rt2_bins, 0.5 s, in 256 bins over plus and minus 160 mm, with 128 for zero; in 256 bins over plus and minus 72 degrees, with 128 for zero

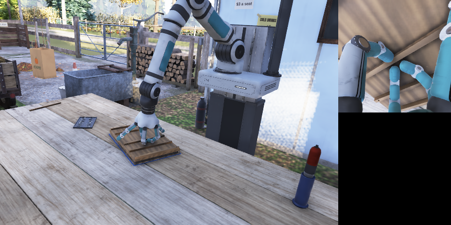R 507 -129 786, -4 -12 -99, 31 94 -13, 17, tips 0 -17 133, 110 -36 132, 10 13 133, -10 14 132, -113 -37 129. Base. Camera 1200 589 1293, -72 -61 -34, -66 75 5

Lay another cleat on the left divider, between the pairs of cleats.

0 130 133 130 128 128 128 227 128 128 128 128 128 128 128 128 128 128 128 128 128 128 128 128 128 128
